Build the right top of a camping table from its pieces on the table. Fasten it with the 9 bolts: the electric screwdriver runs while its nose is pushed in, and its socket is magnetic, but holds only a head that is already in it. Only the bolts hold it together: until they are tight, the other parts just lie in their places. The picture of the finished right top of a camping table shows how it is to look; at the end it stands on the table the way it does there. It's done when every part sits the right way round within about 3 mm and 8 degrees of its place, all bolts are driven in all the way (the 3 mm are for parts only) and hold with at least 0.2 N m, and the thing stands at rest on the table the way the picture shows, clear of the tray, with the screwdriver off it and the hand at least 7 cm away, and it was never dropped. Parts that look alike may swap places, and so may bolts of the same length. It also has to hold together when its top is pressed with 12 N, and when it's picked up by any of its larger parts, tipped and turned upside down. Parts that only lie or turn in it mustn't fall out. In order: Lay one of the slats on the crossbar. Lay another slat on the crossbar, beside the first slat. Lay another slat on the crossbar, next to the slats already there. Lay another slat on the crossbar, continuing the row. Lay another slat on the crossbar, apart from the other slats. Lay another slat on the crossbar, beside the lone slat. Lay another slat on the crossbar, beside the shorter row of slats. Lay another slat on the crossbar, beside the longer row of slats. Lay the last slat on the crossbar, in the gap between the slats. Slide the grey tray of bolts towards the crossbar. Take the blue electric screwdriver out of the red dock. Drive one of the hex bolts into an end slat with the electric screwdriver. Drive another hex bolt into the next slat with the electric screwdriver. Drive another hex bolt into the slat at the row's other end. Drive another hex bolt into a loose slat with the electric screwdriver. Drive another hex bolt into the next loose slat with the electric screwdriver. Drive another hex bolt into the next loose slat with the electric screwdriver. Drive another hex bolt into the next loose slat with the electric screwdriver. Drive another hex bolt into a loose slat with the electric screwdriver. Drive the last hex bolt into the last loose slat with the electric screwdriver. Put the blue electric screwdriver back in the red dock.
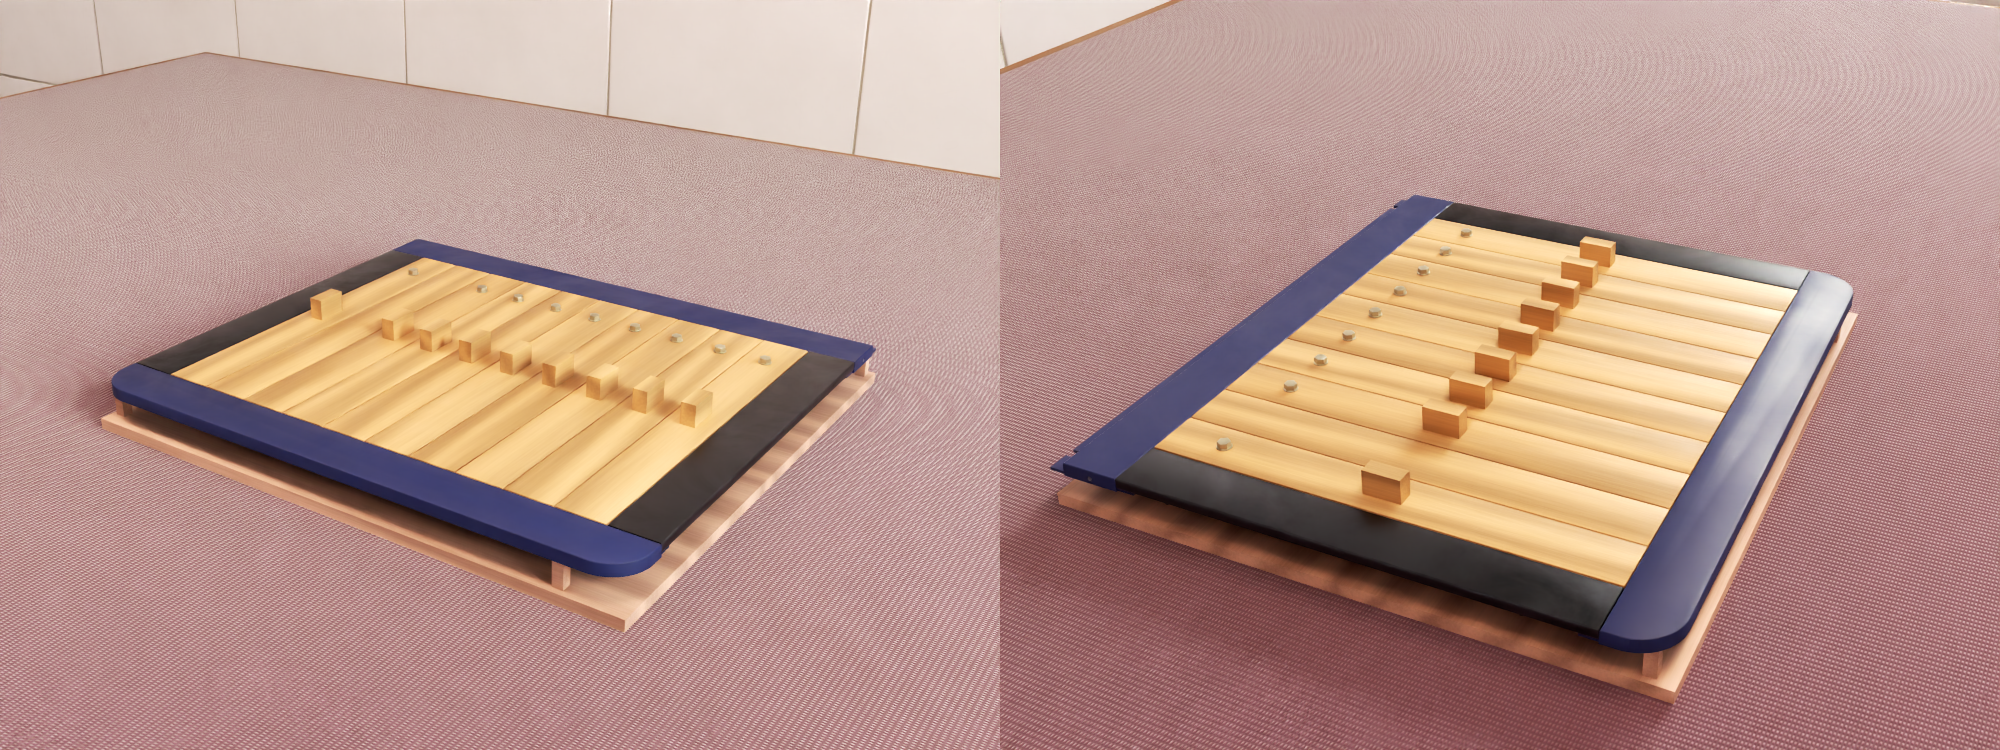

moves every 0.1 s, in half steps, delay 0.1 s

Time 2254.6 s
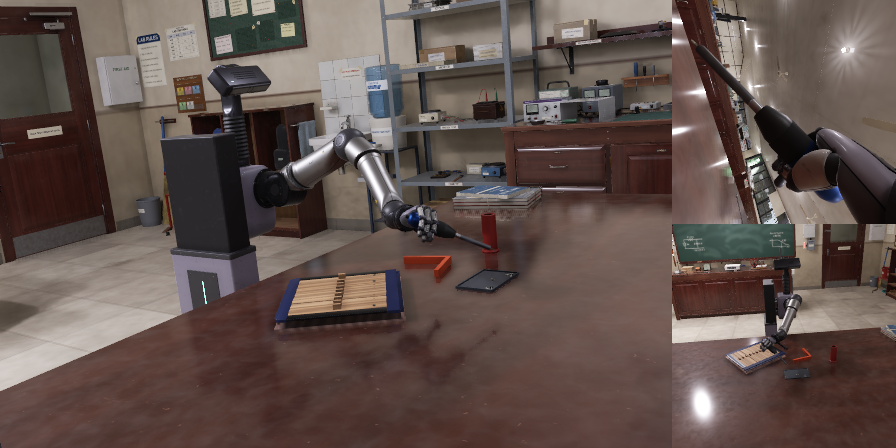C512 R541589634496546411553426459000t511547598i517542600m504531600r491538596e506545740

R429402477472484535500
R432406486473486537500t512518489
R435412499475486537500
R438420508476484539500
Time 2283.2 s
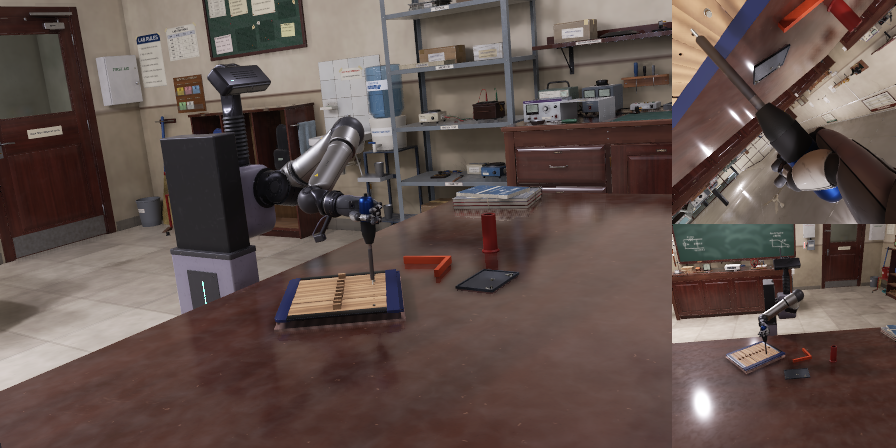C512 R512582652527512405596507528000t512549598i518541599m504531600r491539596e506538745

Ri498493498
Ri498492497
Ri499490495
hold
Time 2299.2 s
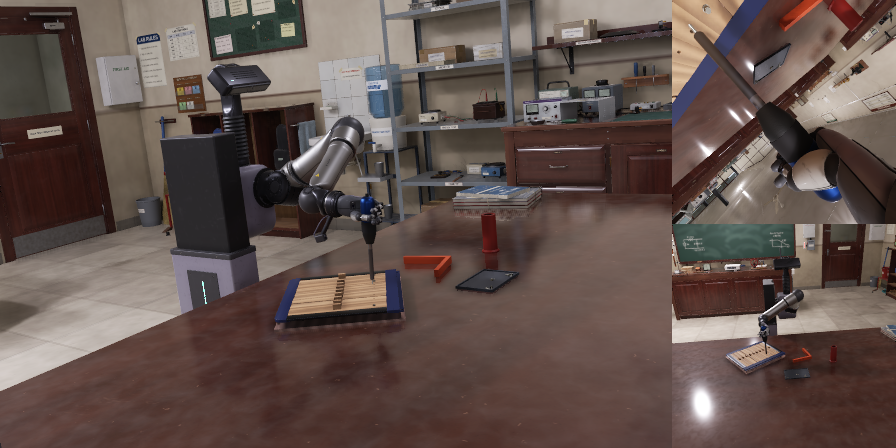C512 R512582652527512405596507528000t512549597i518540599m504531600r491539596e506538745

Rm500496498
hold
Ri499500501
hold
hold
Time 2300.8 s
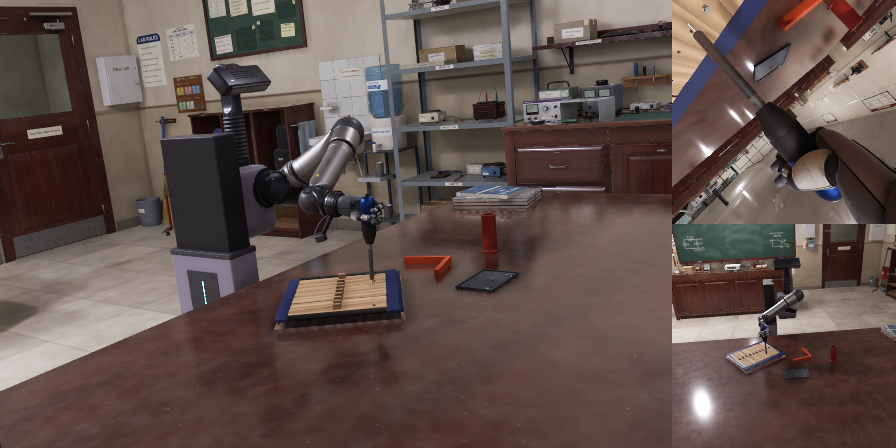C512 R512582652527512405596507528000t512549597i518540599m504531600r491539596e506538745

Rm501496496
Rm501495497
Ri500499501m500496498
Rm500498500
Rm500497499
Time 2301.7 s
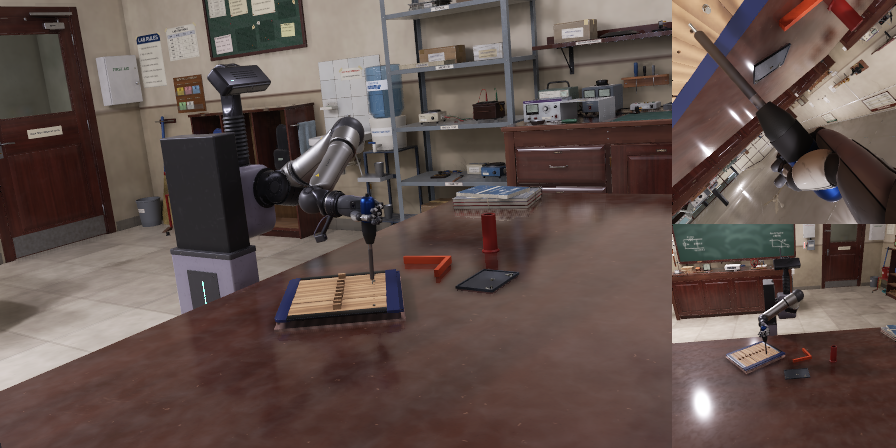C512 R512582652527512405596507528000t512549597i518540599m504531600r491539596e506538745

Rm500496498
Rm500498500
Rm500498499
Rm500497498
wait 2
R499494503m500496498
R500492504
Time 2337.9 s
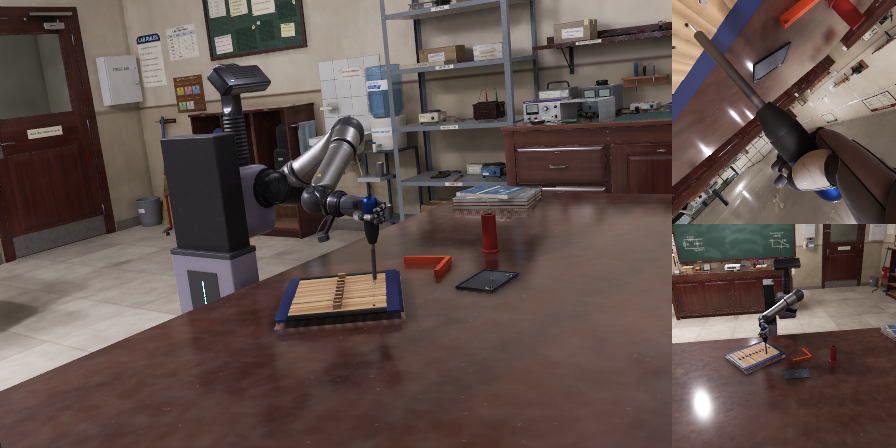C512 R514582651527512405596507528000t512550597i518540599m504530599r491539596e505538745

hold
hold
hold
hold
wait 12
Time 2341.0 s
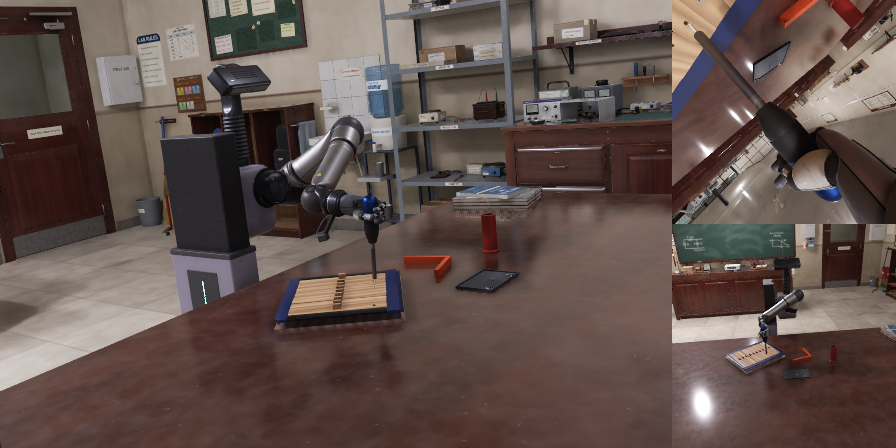C512 R514582651527512405596507528000t512550597i518540599m504530599r491539596e505538745

R499500503
R499500503
R500500504
R500502504
R499496503
hold
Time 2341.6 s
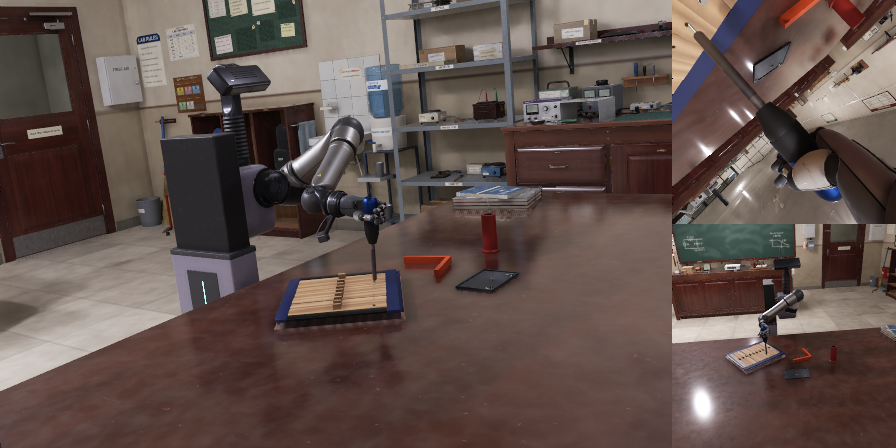C512 R514582651527512405596507528000t512549597i518540599m504530599r491539596e505538745

hold
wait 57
R500494504
hold
R499492505
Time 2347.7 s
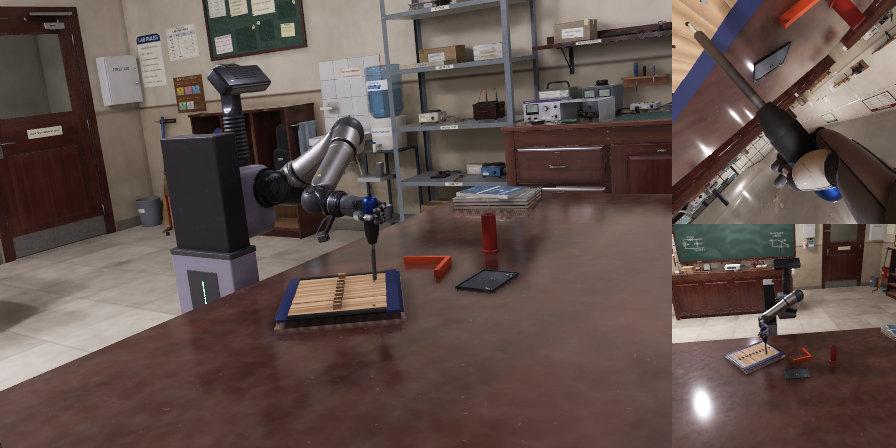C512 R514582650527512405596507528000t512550597i518540599m504530599r491539596e505538745

hold
hold
R499498503
hold
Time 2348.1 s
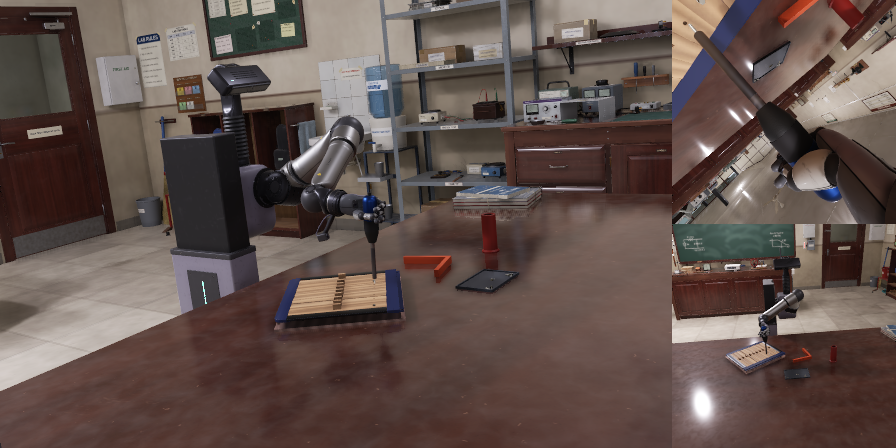C512 R514581651527512405596507528000t512550597i518540599m504530599r491539596e505538745

hold
R500498504
R500498504
hold
R499500503
hold
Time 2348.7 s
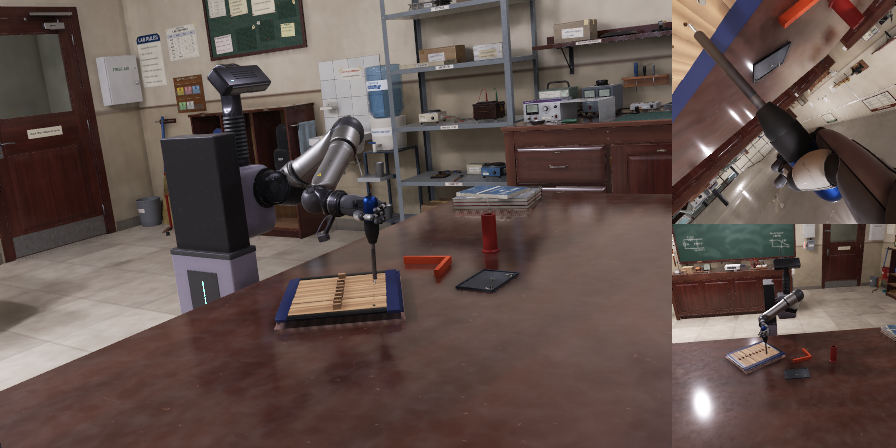C512 R514582651527512405596507528000t512550597i518540599m504530599r491539596e505538745

R499500503
R499500503
R499502503
R499496503
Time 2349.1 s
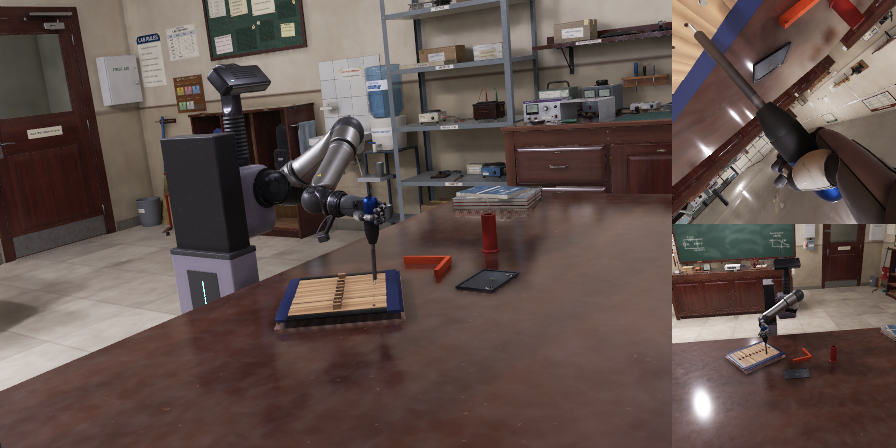C512 R514582651527512405596507528000t512550597i518540599m504530599r491539596e505538745

hold
hold
hold
hold
hold
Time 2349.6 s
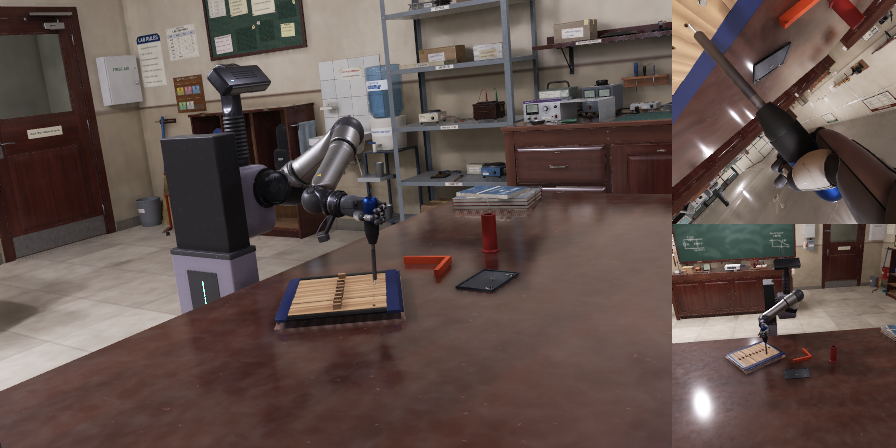C512 R514582651527512405596507528000t512550597i518540599m504530599r491539596e505538745

hold
hold
hold
hold
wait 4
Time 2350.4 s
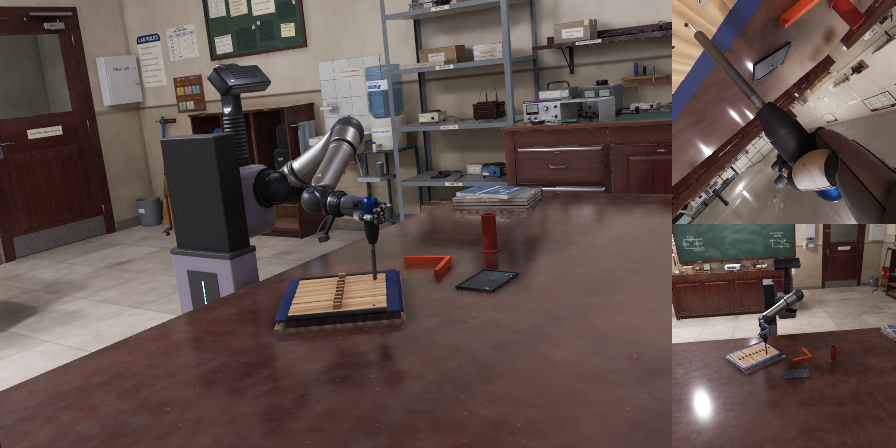C512 R514582651527512405596507528000t512550597i518540599m504530599r491539596e505538745

hold
hold
hold
hold
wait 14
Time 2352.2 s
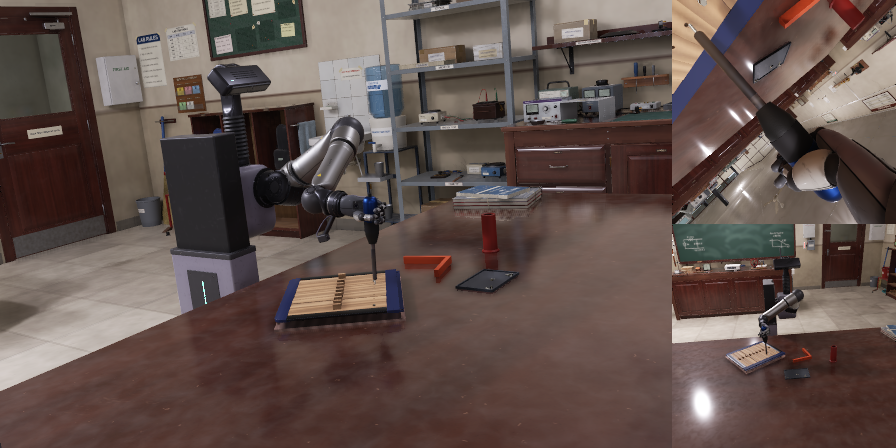C512 R514582651527512405596507528000t512550597i518540599m504530599r491539596e505538745

hold
hold
hold
hold
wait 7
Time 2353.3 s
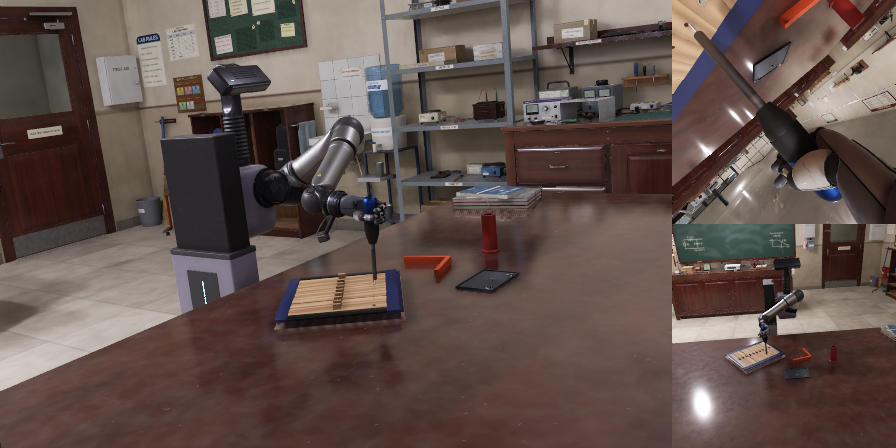C512 R514582651527512405596507528000t512550597i518540599m504530599r491539596e505538745

hold
hold
hold
hold
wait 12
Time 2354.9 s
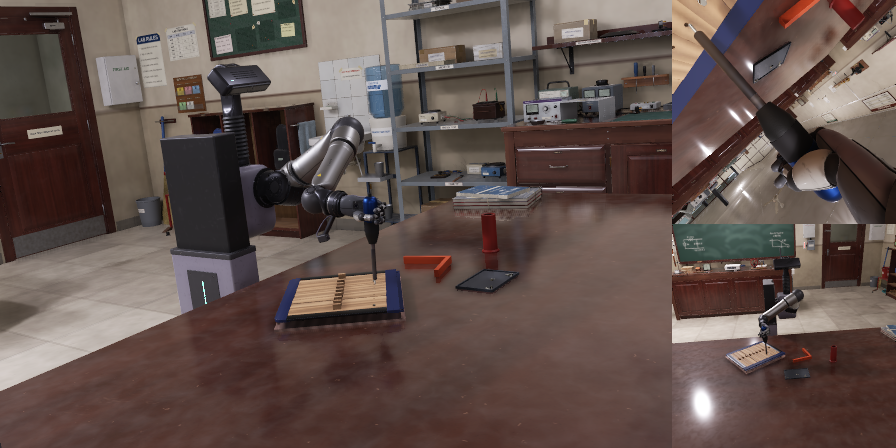C512 R514582651527512405596507528000t512550597i518540599m504530599r491539596e505538745

R499496503
R499494503
R499492503
R499490503
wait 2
R498498504
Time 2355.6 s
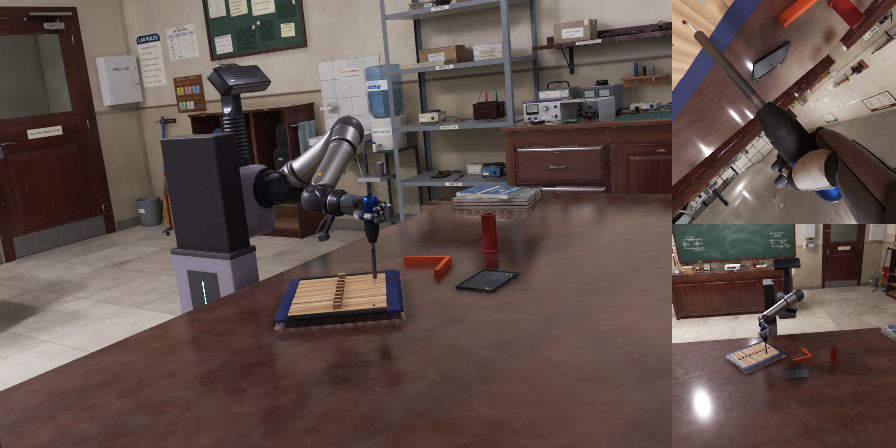C512 R514581651527512405596507528000t512550597i518540599m504530599r491539596e505538745

hold
R498500504
R498500504
hold
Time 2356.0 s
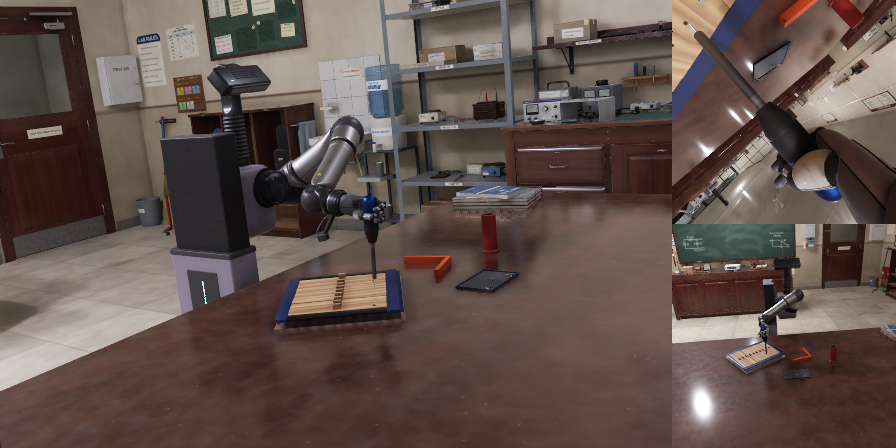C512 R514581651527511405596507528000t512550597i518540599m504530599r491539596e505538745

R499500503
hold
hold
R500498504
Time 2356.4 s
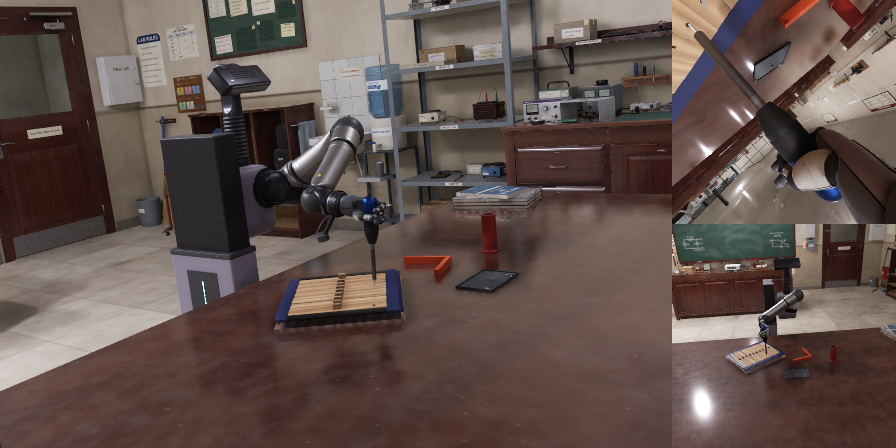C512 R514582651527512405596507528000t512550597i518540599m504530599r491539596e505538745

R500498504
R499500503
hold
R499496503
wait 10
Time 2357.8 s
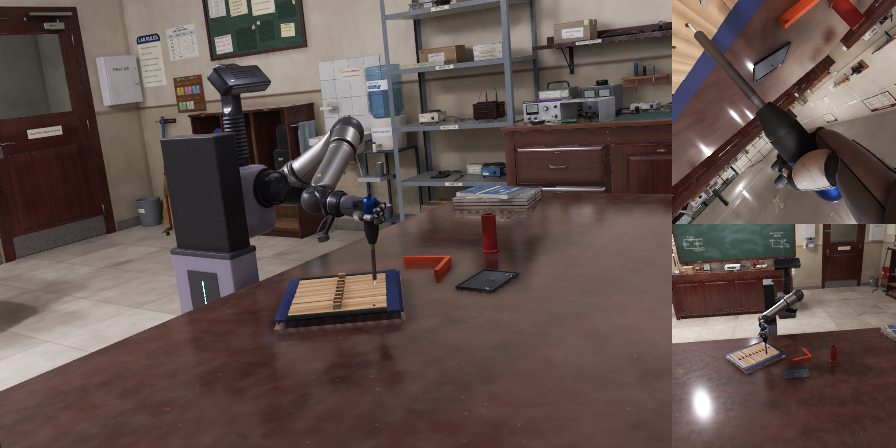C512 R514582651527512405596507528000t512550597i518540599m504530599r491539596e505538745

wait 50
R499496505
R499494505
hold
hold
hold
hold
R499498503
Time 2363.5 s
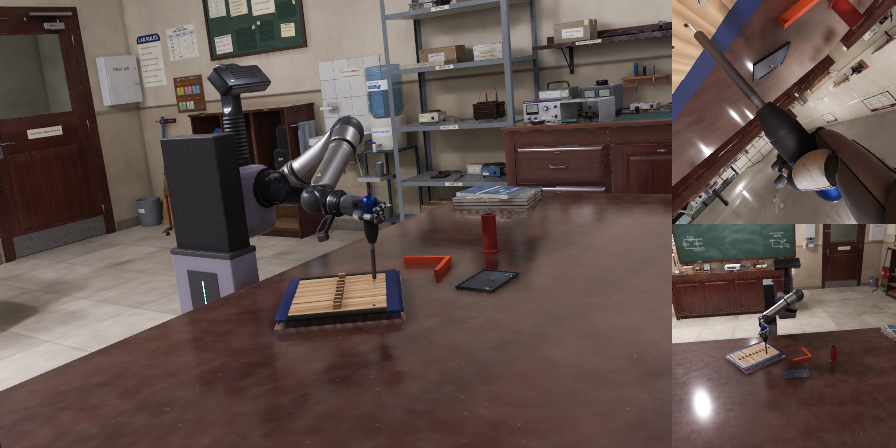C512 R514582651527512405596507528000t512550597i518540599m504530599r491539596e505538745

R499500503
hold
R499500503
hold
R499500503
R499502503
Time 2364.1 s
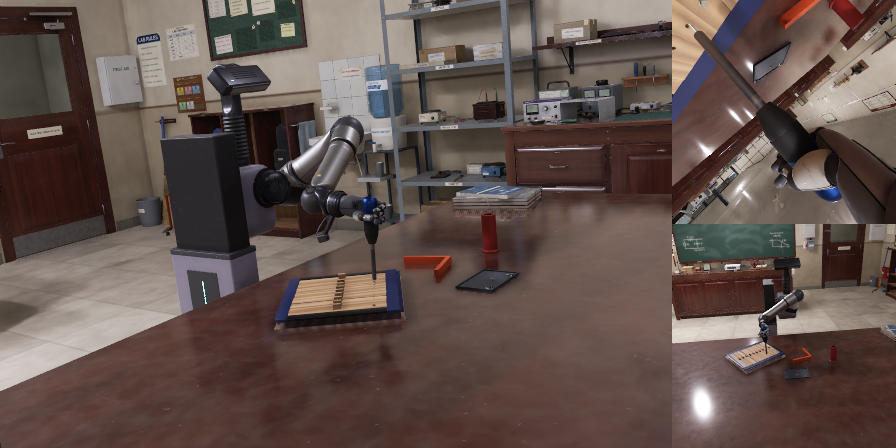C512 R514582651527511405596507528000t512550597i518540599m504530599r491539596e505538745

R499496503
hold
hold
hold
hold
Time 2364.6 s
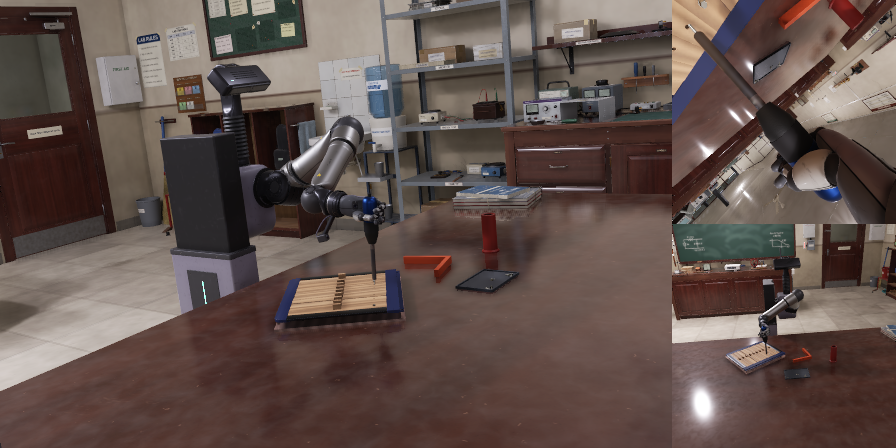C512 R514582651527512405596507528000t512550597i518540599m504530599r491539596e505538745

hold
hold
hold
hold
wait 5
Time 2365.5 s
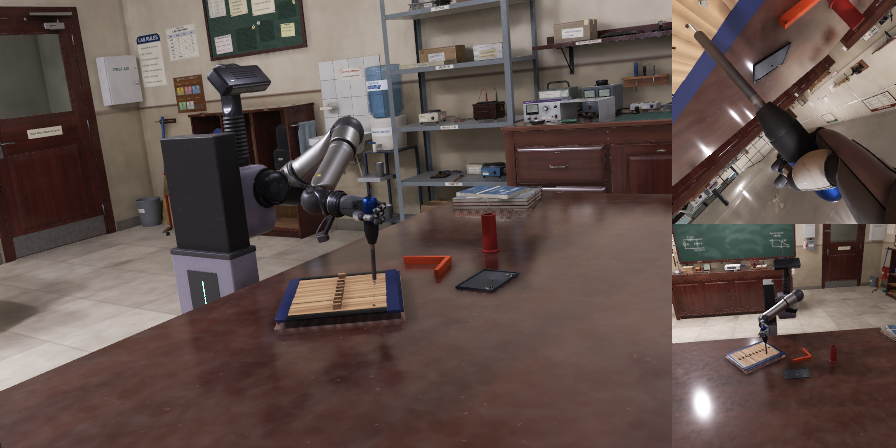C512 R514582651527512405596507528000t512550597i518540599m504530599r491539596e505538745

hold
hold
hold
hold
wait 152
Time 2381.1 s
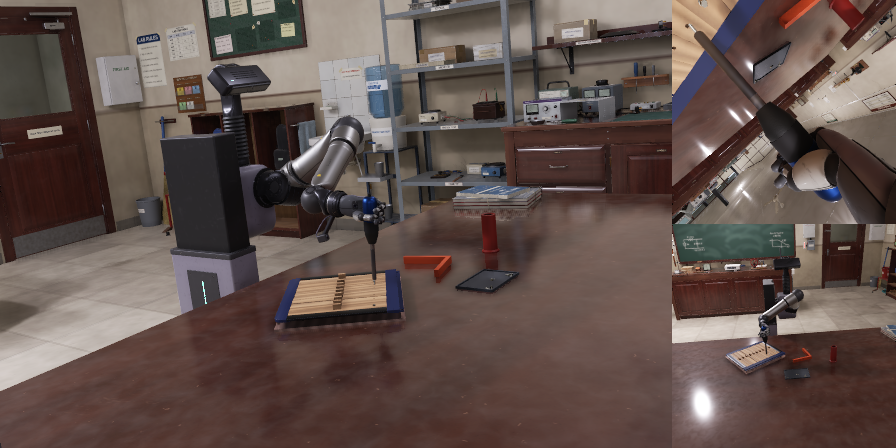C512 R514582651527512405596507528000t512550597i518540599m504530599r491539596e505538745

hold
hold
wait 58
R499492505
R497488506499500498500
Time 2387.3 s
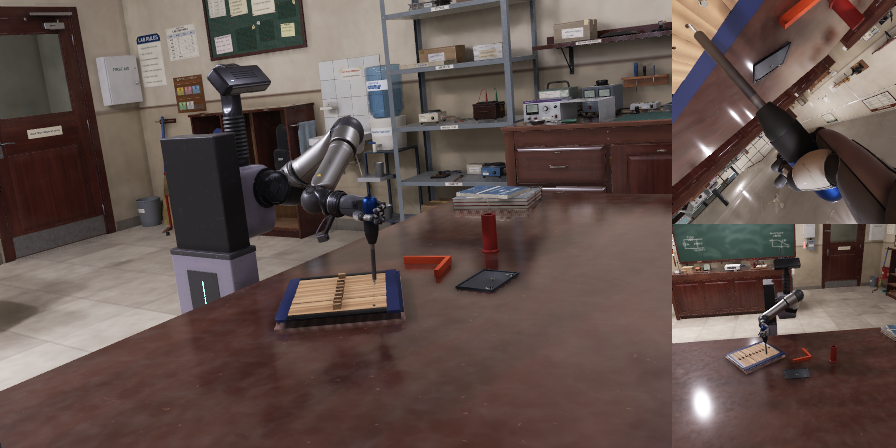C512 R514582651527512405596507528000t512550597i518540599m504530599r491539596e505538745

R492486509495500496500
R487488514492500493500
R484492516491500492500
R487494517491500492500
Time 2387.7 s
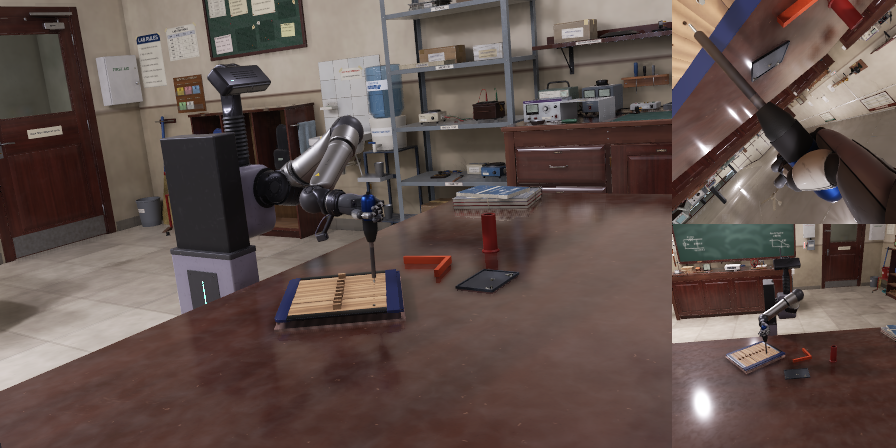C512 R513581652528509404596506528000t512550597i518540599m504530599r491539596e505537746

R491496512
R495496507
hold
hold
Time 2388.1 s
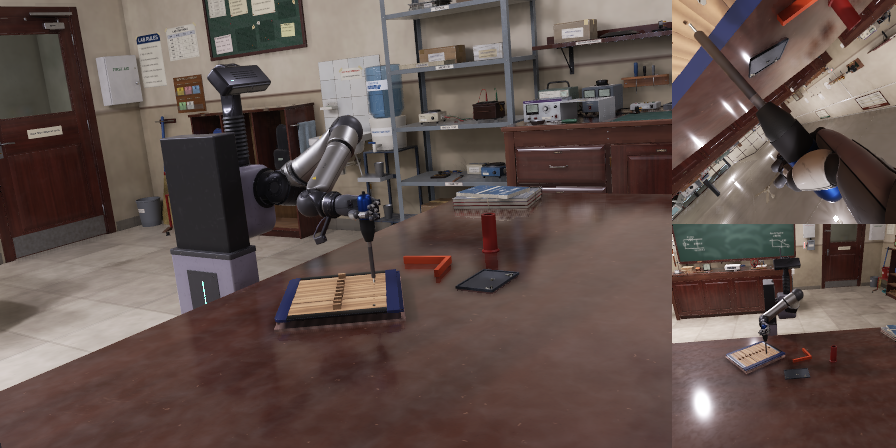C512 R511580653528504404596503528000t512550597i518540599m504530599r491539596e505537745

hold
hold
hold
hold
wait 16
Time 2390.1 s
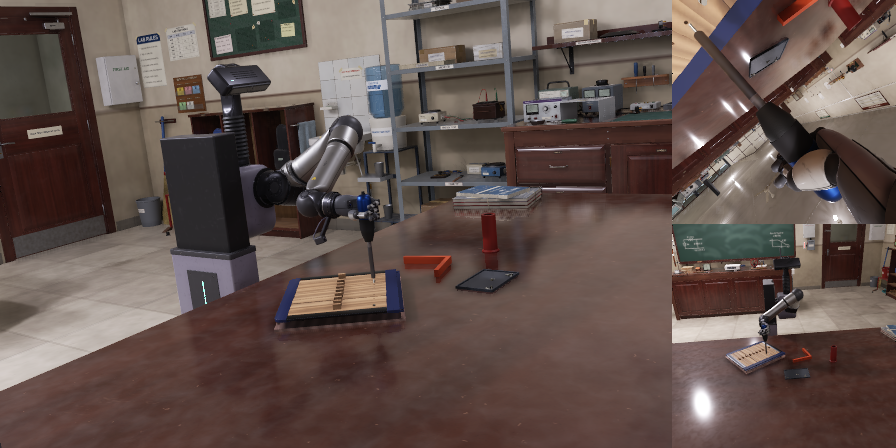C512 R511580653528504404596503528000t512550597i518540599m504530599r491539596e505537745

hold
hold
hold
hold
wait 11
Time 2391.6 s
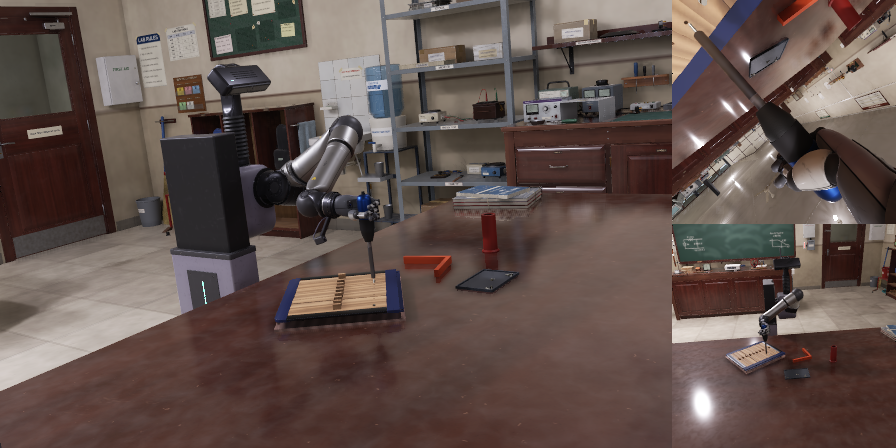C512 R511580653528504404596503528000t512550597i518540599m504530599r491539596e505537745

hold
hold
hold
hold
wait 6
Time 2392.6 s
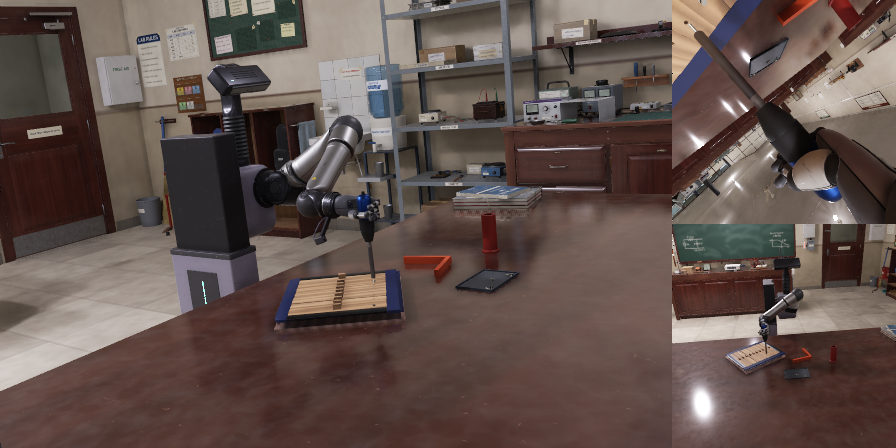C512 R511580653528504404596503528000t512550597i518540599m504530599r491539596e505537745

hold
hold
hold
hold
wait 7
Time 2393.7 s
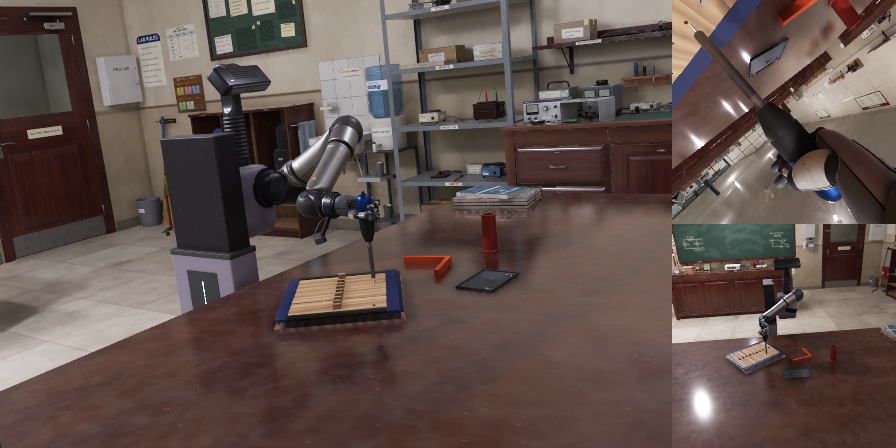C512 R511580653528504404596503528000t512550597i518540599m504530599r491539596e505537745

hold
hold
hold
hold
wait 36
